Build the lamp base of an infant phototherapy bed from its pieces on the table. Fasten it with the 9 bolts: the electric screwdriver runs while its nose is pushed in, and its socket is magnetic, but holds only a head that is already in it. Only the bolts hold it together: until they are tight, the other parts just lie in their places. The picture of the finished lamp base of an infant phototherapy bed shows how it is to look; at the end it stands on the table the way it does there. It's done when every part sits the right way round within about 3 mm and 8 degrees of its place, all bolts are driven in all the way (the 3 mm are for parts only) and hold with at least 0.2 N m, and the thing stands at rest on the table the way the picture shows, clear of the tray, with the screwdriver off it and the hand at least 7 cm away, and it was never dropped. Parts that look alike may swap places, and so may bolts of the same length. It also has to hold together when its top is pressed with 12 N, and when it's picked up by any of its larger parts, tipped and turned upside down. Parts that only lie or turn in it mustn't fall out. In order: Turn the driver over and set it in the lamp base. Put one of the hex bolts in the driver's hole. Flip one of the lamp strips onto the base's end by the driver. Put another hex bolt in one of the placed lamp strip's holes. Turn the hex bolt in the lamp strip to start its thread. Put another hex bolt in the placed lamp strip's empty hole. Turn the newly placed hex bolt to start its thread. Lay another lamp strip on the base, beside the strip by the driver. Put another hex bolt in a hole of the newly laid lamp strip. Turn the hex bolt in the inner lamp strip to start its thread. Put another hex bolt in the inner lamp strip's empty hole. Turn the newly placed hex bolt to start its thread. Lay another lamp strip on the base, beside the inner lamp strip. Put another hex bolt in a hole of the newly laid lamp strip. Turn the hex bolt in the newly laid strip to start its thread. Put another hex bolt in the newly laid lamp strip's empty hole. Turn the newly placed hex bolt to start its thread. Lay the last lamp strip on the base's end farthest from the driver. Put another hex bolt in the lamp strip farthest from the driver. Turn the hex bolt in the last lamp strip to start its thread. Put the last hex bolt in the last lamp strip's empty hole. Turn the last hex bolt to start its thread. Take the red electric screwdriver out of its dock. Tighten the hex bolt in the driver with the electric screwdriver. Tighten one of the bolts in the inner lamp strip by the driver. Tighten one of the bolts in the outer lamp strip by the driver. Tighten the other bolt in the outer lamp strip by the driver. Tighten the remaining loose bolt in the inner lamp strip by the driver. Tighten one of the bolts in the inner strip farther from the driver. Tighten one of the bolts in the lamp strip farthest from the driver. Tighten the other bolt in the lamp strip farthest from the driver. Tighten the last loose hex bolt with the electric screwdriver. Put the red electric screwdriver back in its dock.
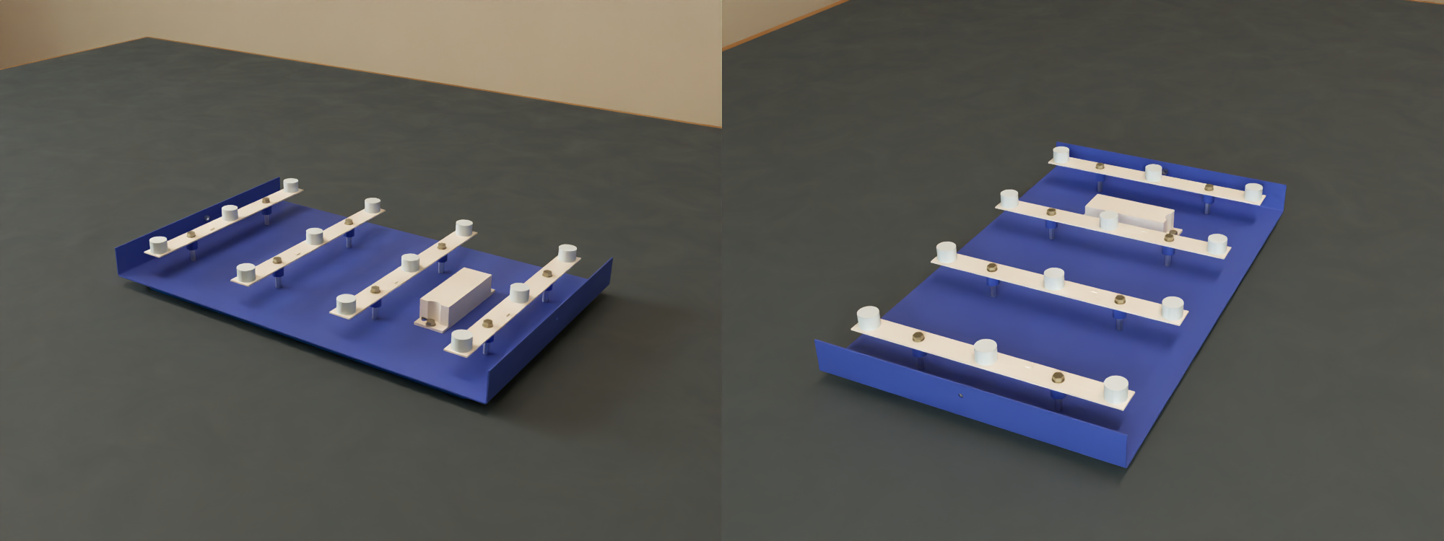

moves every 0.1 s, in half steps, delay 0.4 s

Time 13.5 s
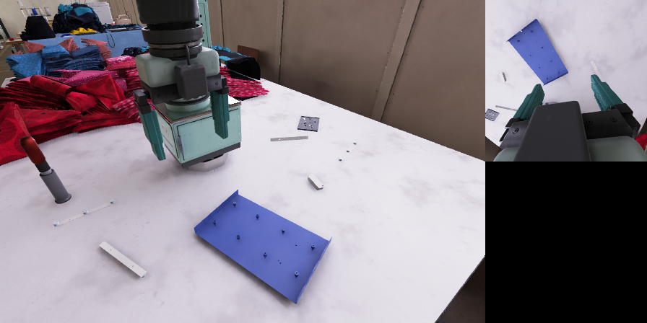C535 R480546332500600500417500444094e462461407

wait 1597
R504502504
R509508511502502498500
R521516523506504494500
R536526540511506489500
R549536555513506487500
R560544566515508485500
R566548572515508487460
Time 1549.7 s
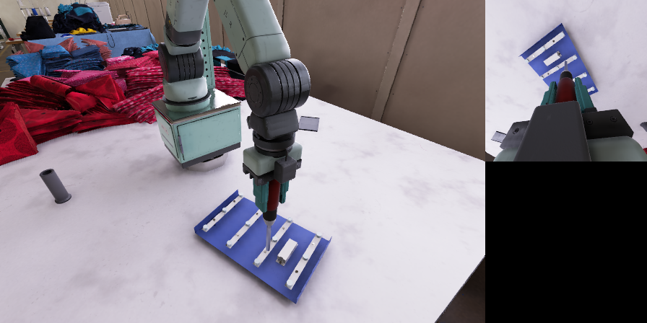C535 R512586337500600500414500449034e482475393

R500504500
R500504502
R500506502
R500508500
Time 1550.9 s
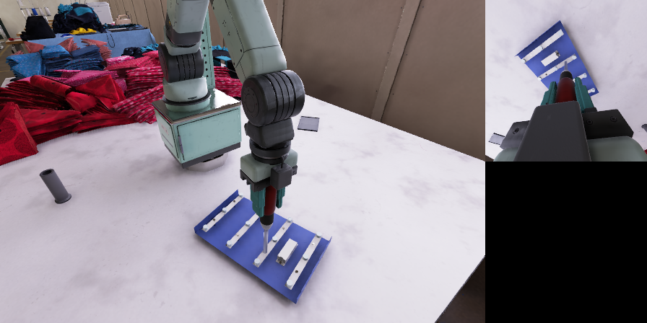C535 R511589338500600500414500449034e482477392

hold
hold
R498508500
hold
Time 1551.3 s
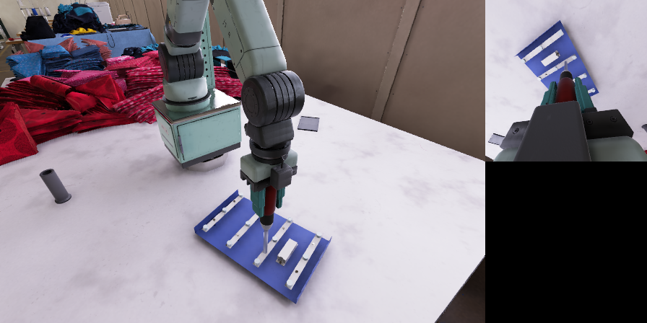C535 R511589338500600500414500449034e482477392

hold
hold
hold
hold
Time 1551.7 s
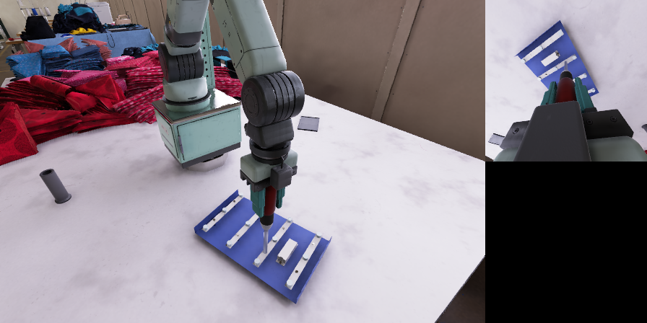C535 R511590338500600500414500449034e482477392

hold
R500508500
hold
hold
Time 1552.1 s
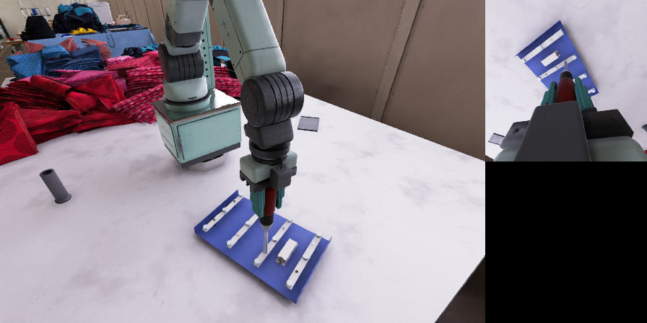C535 R511590338500600500414500449034e482477392

hold
hold
hold
hold
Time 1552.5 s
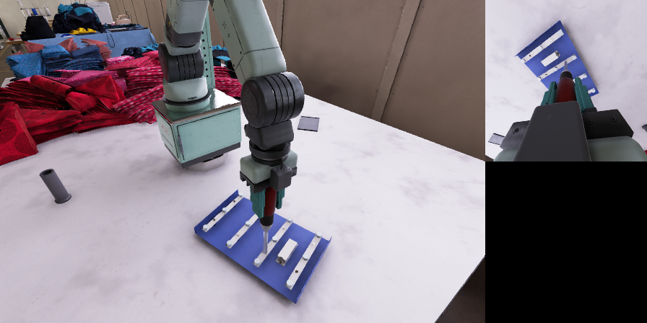C535 R511590338500600500414500449034e482477392

hold
hold
hold
hold
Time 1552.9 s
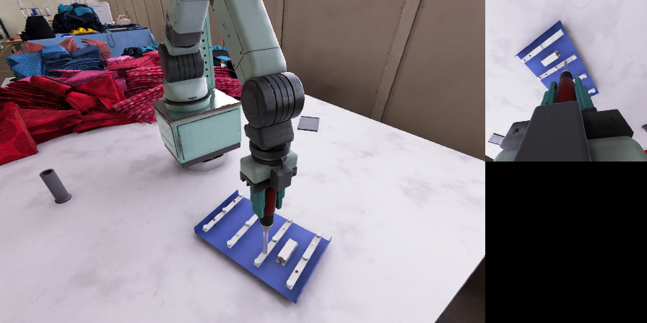C535 R511590338500600500414500449034e482477392

hold
R498508500
hold
hold
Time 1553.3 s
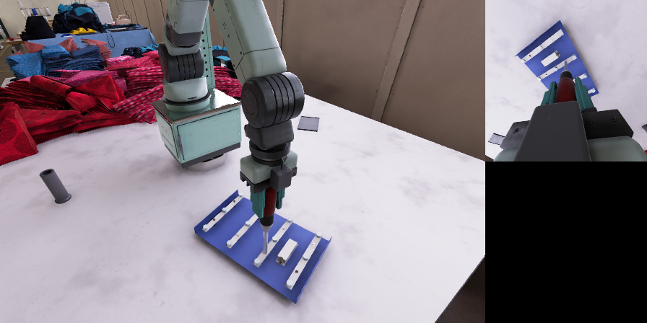C535 R511590338500600500414500449034e482477392

hold
hold
hold
hold
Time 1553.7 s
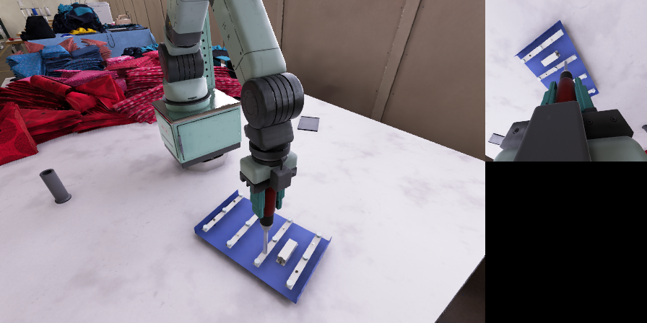C535 R511590338500600500414500449034e482477392

hold
hold
hold
hold
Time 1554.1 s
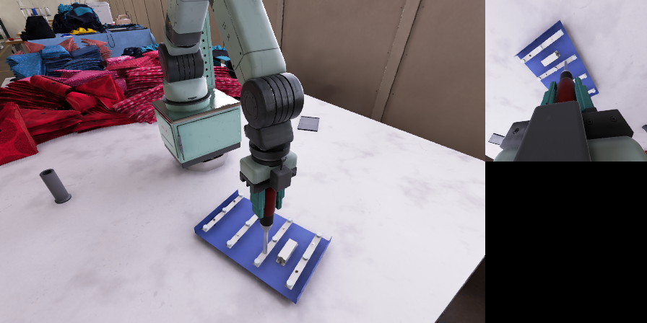C535 R511590338500600500414500449034e482477392

hold
hold
hold
hold
hold
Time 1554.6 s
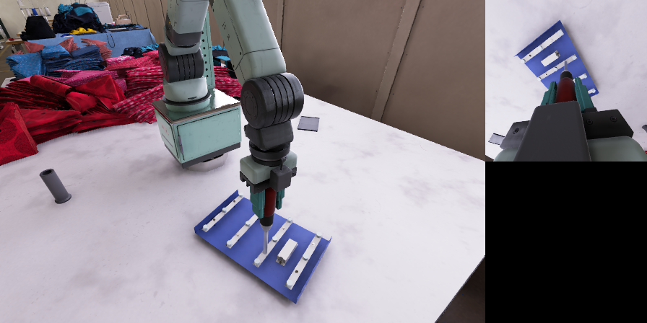C535 R511590338500600500414500449034e482477392

hold
hold
hold
hold
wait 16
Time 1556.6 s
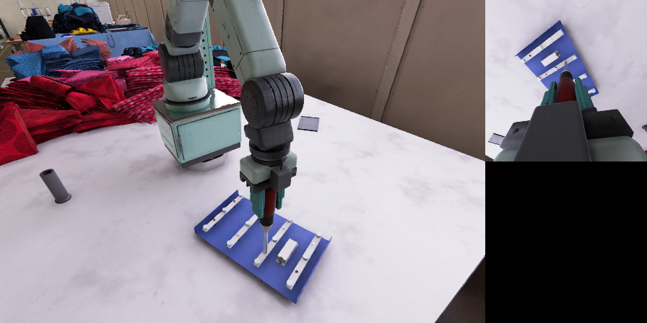C535 R511590338500600500414500449034e482477392

hold
hold
hold
hold
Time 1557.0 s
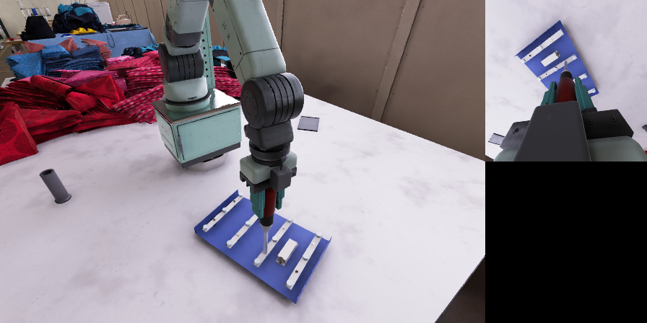C535 R511590338500600500414500449034e482477392

hold
hold
hold
hold
hold
